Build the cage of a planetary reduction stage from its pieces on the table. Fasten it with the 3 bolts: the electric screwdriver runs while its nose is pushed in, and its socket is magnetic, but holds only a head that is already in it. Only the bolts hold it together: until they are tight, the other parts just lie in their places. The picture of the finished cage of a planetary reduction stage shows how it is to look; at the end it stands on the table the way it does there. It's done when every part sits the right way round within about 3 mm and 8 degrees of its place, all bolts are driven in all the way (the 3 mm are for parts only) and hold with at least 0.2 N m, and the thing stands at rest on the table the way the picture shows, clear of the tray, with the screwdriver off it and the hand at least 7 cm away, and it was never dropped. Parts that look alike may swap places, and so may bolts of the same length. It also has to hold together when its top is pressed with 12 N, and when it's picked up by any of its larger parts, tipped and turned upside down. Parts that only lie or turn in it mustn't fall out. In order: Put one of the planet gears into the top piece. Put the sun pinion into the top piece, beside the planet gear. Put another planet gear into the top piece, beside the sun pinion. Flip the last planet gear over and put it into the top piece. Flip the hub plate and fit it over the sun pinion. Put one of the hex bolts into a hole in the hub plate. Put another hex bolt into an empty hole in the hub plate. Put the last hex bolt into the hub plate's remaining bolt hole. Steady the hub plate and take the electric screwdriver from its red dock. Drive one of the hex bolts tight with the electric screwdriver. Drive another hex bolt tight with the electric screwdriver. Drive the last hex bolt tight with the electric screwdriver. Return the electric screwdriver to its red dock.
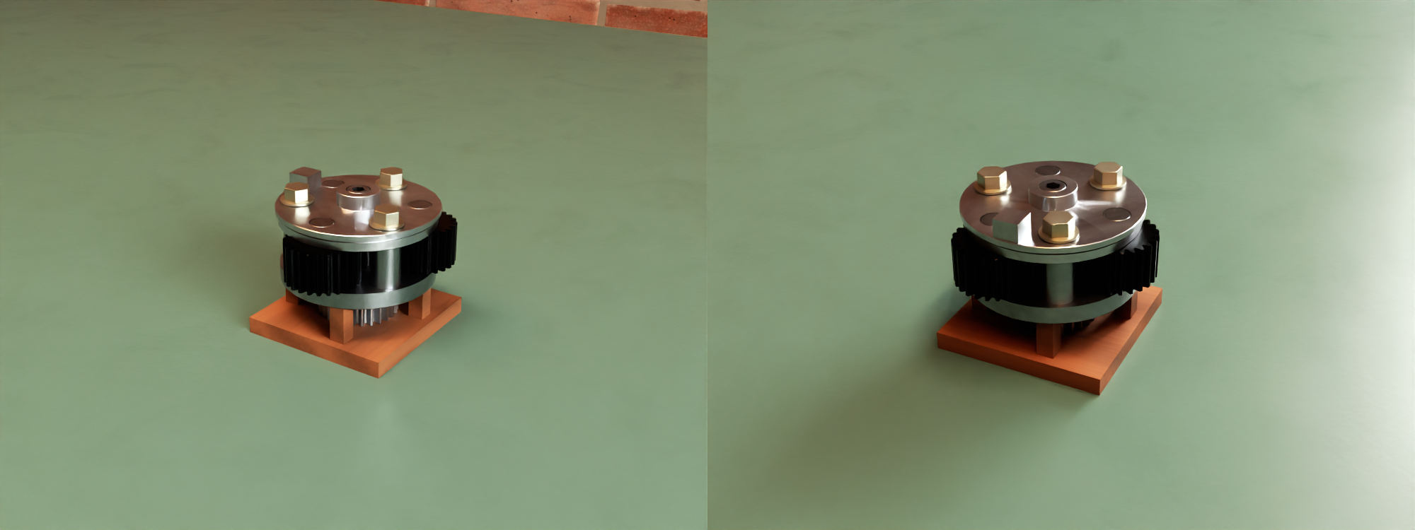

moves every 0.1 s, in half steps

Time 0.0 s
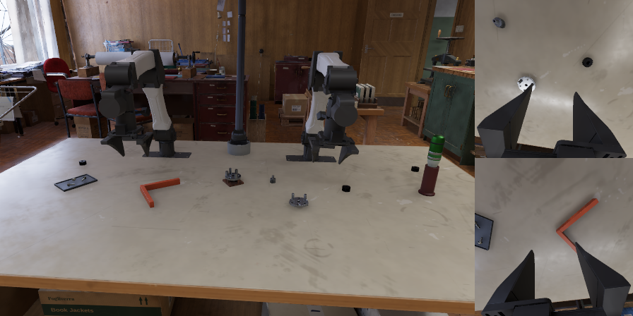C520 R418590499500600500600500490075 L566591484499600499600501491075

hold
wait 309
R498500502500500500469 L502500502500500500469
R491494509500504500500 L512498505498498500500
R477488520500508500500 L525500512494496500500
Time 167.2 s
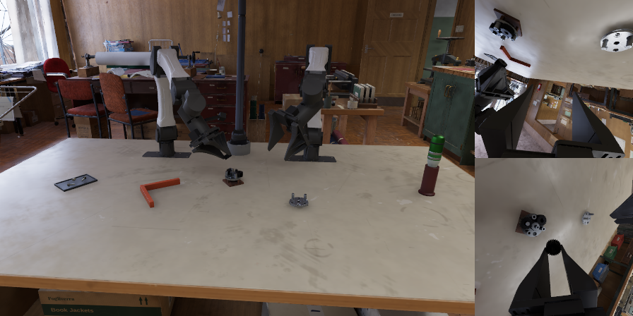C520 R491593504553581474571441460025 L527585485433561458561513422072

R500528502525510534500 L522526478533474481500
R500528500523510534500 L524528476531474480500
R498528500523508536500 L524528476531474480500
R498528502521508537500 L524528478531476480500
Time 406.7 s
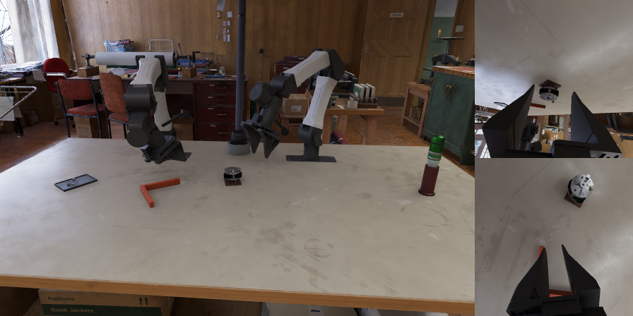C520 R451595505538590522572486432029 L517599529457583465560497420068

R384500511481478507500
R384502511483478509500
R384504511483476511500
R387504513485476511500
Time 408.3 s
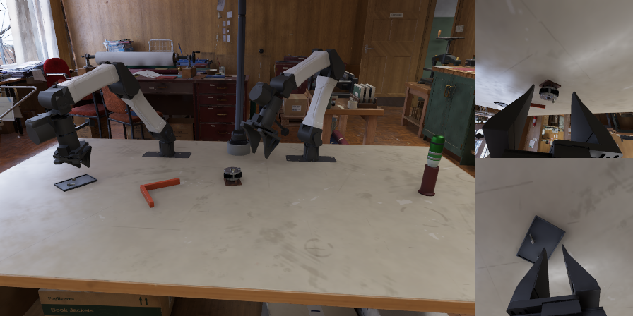C520 R367605513502598520600499498029 L517599529457583465560497420068

R422528508506474506500
R440526505504480504500
R458520503504486502500
R472514502502490502500
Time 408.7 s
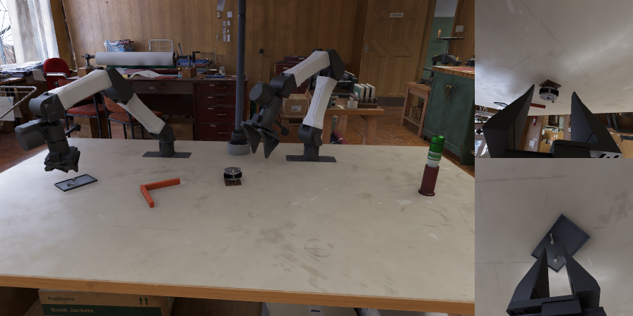C520 R357609514497597522600500510029 L517599528457583465560497420068

hold
hold
hold
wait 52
R498502500500498500497
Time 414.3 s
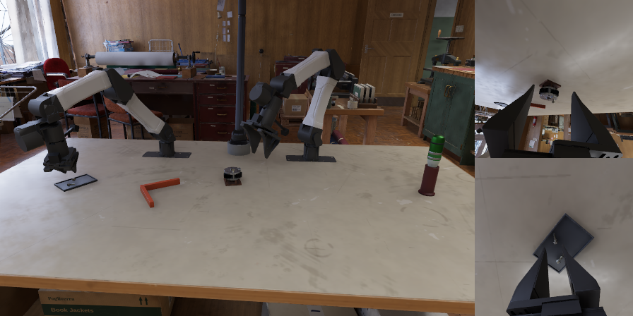C520 R356609514497597522599501511028 L517599528457583465560497420068

R498508500500498500497
R500516502498500500497
R502522502
R504526502496500500497
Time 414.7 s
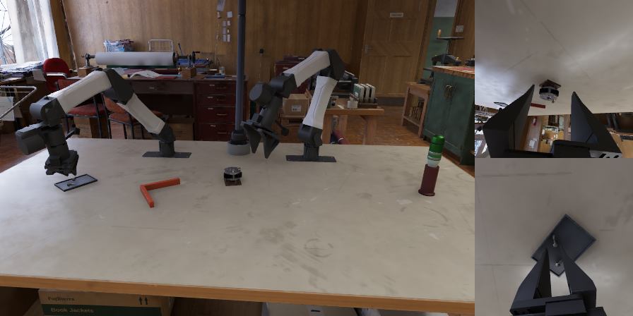C520 R356612514497598522599501511020 L517599528457583465560497420068

R504522500
R502514500496500500500
R500506500
hold
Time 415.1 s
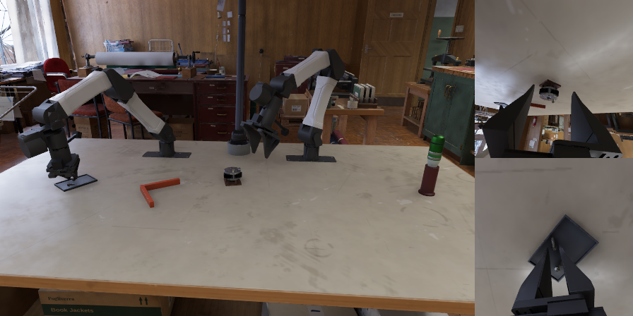C520 R357615515496598520599501511020 L517599528457583465560497420068

hold
R500498498498498498503
hold
R500498498498500500497
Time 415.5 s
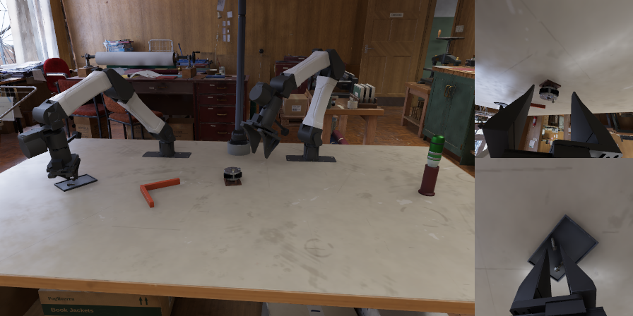C520 R357615515497598520599501512023 L517599528457583465560497420068

hold
hold
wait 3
R500498498498500500503
hold
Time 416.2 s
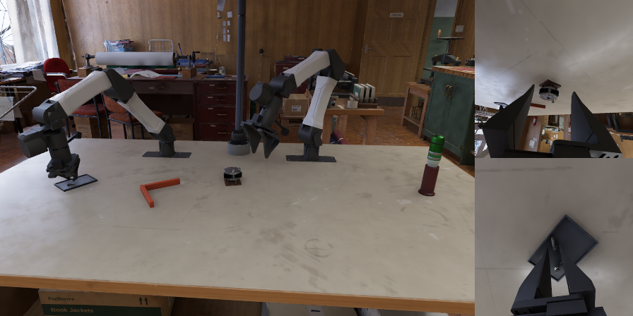C520 R357615514497598520599501511023 L517599528457583465560497420068

R500498500500500500497
hold
hold
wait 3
R500498500500500500503
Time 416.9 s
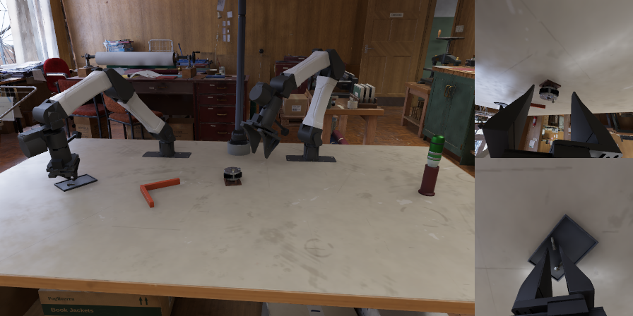C520 R357615514497598520599501511020 L517599528457583465560497420068

hold
R500500500500500500497
hold
R500498500500500500497
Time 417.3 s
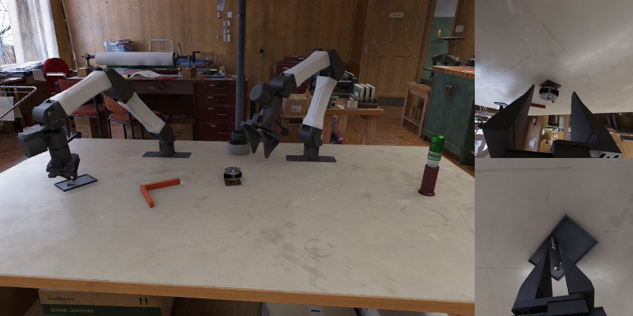C520 R357615514497598520599501512020 L517599528457583465560497420068

hold
hold
R500500500
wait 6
R500504500
R500508502
R502514502502500498500
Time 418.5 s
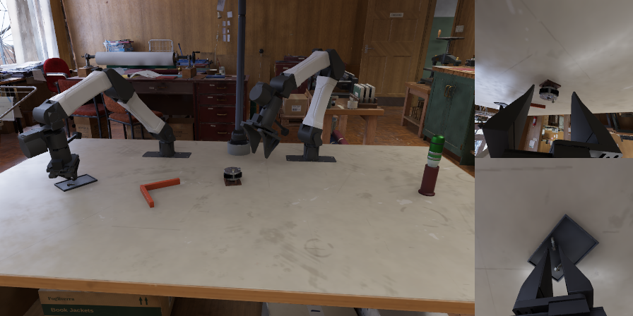C520 R357616515497598520599501512018 L517599528457583465560497420068

R502514502
R500512500502500498500
R500508500
hold
